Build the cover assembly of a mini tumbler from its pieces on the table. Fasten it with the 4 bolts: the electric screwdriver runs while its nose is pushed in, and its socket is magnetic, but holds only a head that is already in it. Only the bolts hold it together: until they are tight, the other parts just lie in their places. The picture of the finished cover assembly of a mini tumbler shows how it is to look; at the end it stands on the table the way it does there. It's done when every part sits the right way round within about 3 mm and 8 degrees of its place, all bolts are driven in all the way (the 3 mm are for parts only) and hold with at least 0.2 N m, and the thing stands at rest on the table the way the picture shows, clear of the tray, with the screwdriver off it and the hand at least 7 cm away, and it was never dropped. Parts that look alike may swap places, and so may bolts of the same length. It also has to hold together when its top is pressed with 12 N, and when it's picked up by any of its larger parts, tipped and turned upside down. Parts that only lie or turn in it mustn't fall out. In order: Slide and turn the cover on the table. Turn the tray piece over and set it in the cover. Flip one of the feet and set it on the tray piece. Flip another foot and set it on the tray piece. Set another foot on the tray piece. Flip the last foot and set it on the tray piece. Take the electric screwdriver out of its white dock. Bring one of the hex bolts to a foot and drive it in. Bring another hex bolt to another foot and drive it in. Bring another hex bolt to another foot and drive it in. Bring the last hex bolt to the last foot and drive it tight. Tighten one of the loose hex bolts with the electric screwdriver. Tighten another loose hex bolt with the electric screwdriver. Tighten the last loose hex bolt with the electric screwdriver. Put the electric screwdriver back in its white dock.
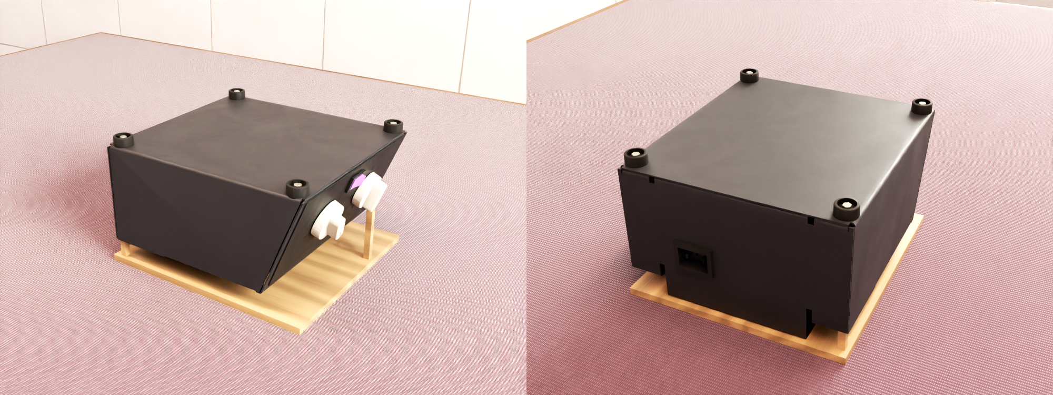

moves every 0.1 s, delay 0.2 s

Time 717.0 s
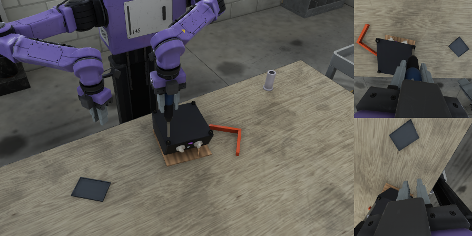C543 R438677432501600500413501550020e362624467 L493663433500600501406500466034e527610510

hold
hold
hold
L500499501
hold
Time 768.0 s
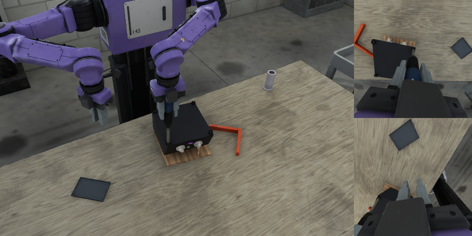C543 R438677432501600500413501550020e362624467 L493670433500600500406500466034e529614509

L500501500
L500503500
L500504500
L501506500
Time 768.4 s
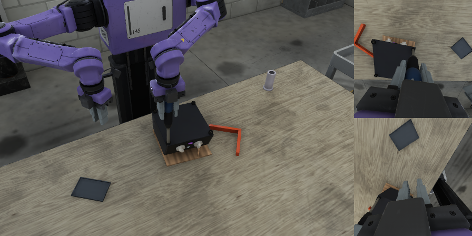C543 R438677432501600500413501550020e362624467 L493670433500600500406500466034e528614509

L501505500
L501505501
hold
hold
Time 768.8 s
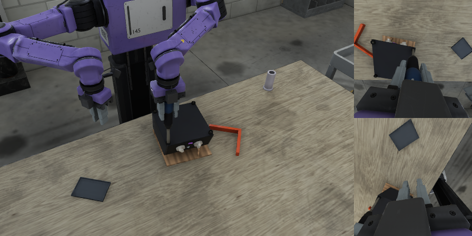C543 R438677432501600500413501550020e362624467 L493671433500600500406500466034e528614509

L500504501
hold
hold
L500504500
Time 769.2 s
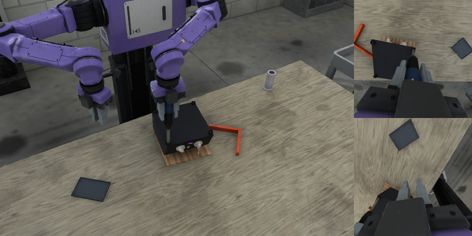C543 R438677433501600500413501550020e362624467 L493672433500600500406500466034e529614509

hold
hold
L501504500
L501505499
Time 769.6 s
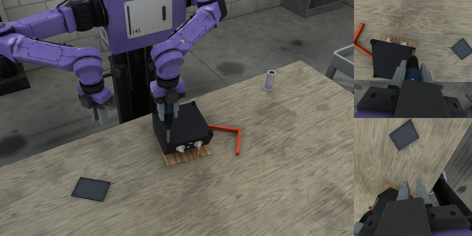C543 R438677433501600500413501550020e362624467 L493672433500600500406500465034e529614509

hold
hold
hold
hold
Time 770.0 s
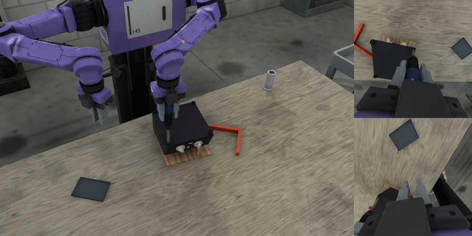C543 R438676433501600500413501550020e362624467 L493672433500600500406500466034e528615509

hold
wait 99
L500503500
L500502500
L500499499
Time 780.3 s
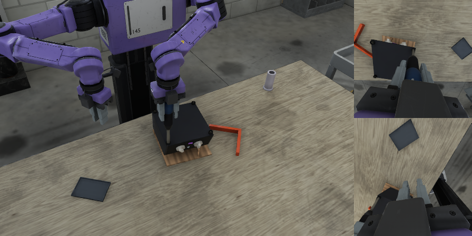C543 R438676433501600500413501550020e362624467 L493672433500600500406500466034e528615509

L500496499
L500491500
L501486502
L504481508e514490504
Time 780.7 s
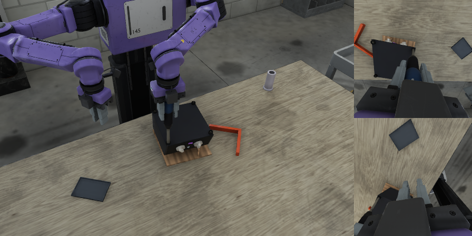C543 R438677432501600500413501550020e362624467 L493671433500600501406500466034e528614509

L508480517
L514484531
L519488542
L524493551e557479526
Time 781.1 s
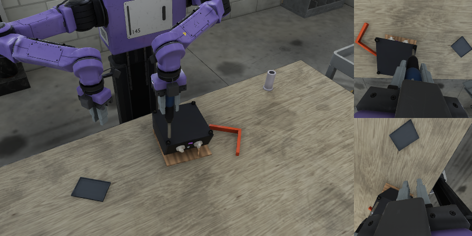C543 R438677432501600500413501550020e362624467 L494666436500600500406500466034e532611510

L526495555
L526497557e552487533
L526498557
L525499557
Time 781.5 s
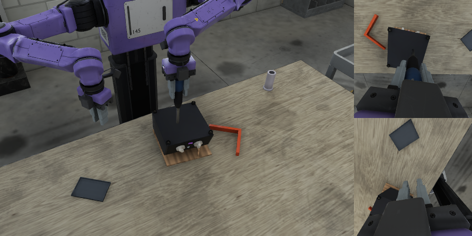C543 R438677432501600500413501550020e362624467 L502663453500600499406500466034e551604519

L526499557e541493539
L524499553
L523499547
L517499536
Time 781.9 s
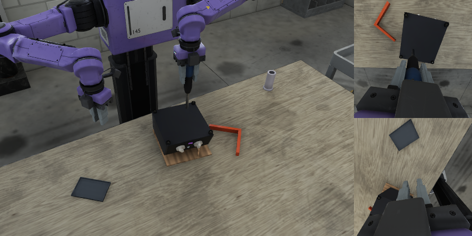C543 R438677432501600500413501550020e362624467 L510663473500600499406500466034e566600532

L512499527
L506499515
L503499507
hold
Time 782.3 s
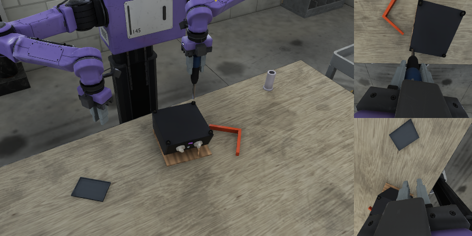C543 R438677432501600500413501550020e362624467 L516663485500600500406500466034e575599543

hold
hold
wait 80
L499502501e501505499
L499506502
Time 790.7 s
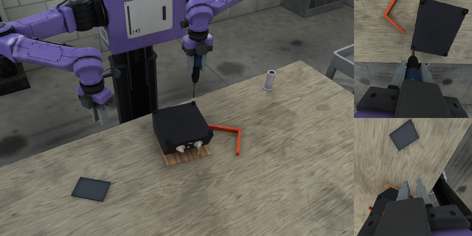C543 R438677432501600500413501550020e362624467 L516663486500600500406500466034e576599545

L499511503
L500513503
L500512503
L500508502
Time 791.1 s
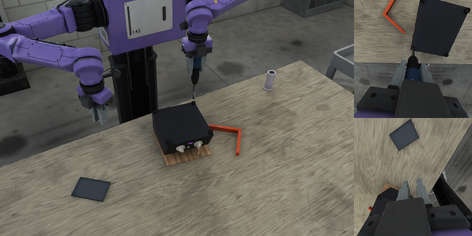C543 R438677432501600500413501550020e362624467 L516666487500600500406500466034e576600544

L500505501
L500503500
hold
L501500500
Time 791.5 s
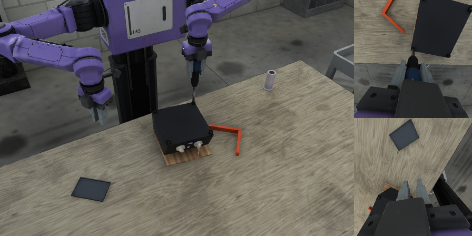C543 R438677432501600500413501550020e362624467 L516669487500600500406500466034e577602544

L501499501
L500499502
hold
L498499501
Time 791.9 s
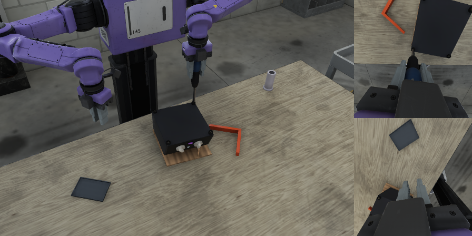C543 R438677432501600500413501550020e362624467 L516669487500600501406500466034e577602544

L498501500
L499503499
L500504499
L501505500
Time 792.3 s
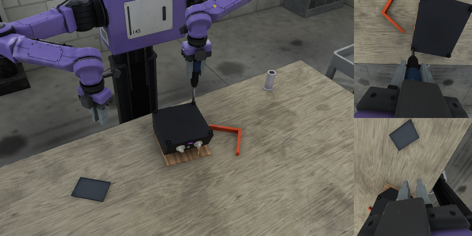C543 R438677432501600500413501550020e362624467 L516670487500600500406500466034e577602544

L501506500
hold
hold
L500504501
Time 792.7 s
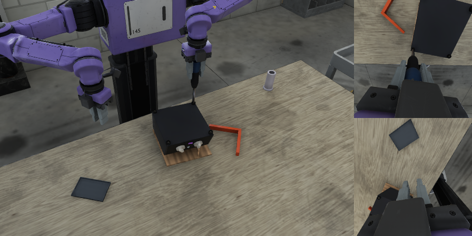C543 R438676433501600500413501550020e362624467 L516670487500600500406500466034e577602544

hold
hold
L500504500
L498505499
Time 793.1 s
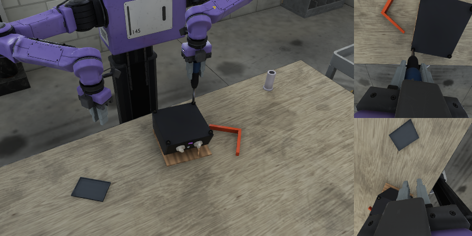C543 R438677433501600500413501550020e362624467 L516671488501600501406501466034e577602544

L498505500
L500505500
L501504500
hold
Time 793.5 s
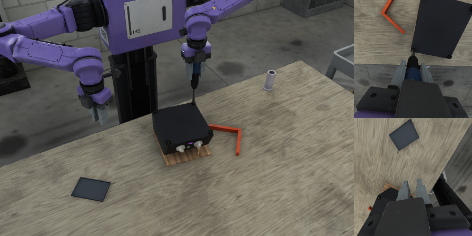C543 R438677432501600500413501550020e362624467 L516671487501600500406501466034e576602543

hold
L500504500
L500505500
Le502506498
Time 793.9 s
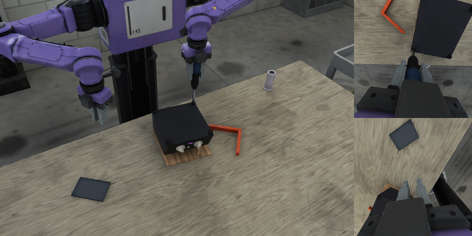C543 R438677433501600500413501550020e362624467 L516671487500600500406500466034e577602544

L500505500
L500505500
L500506500
hold
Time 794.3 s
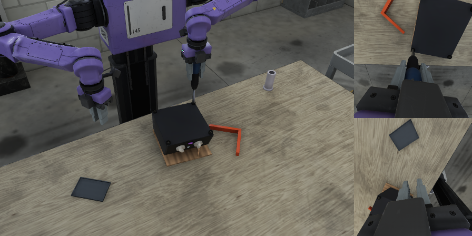C543 R438676433501600500413501550020e362624467 L516671487500600500406500466034e577603543

hold
hold
hold
hold
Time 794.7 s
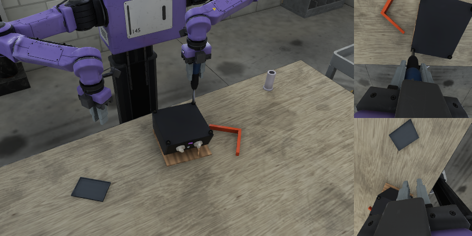C543 R438676433501600500413501550020e362624467 L516672487500600500406501466034e577603543

hold
hold
hold
hold
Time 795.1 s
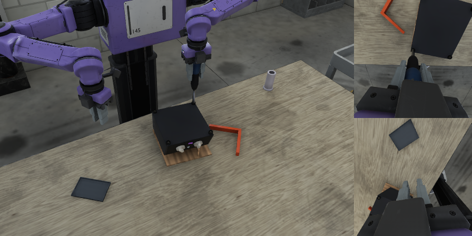C543 R438676433501600500413501550020e362624467 L516672487500600500406500466034e577604543

hold
hold
hold
hold
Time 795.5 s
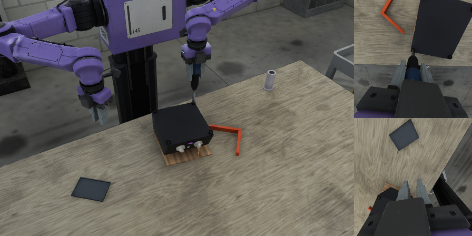C543 R438676433501600500413501550020e362624467 L516672487500600500406500466034e577604543

hold
hold
hold
hold
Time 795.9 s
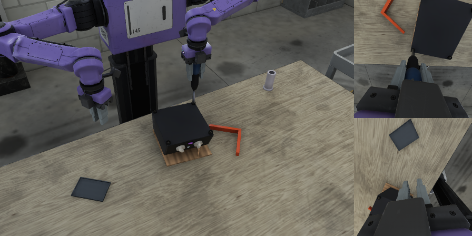C543 R438676433501600500413501550020e362624467 L516672487500600500406500465034e577604543

hold
hold
hold
hold
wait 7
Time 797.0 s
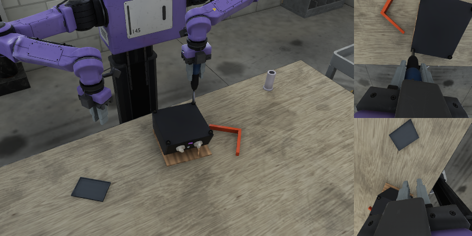C543 R438676433501600500413501550020e362624467 L516672487500600500406500466034e577604543

hold
hold
hold
hold
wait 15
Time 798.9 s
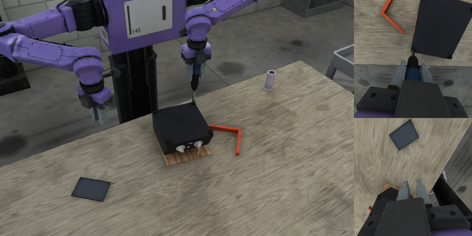C543 R438676433501600500413501550020e362624467 L516672487500600500406500466034e577604543

hold
hold
hold
hold
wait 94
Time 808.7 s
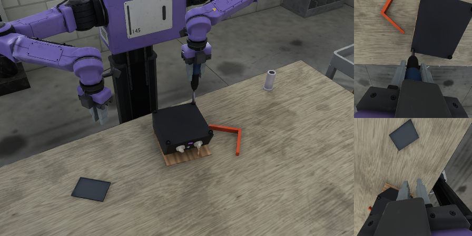C543 R438676433501600500413501550020e362624467 L516672487500600500406500466034e577604543

hold
hold
hold
hold
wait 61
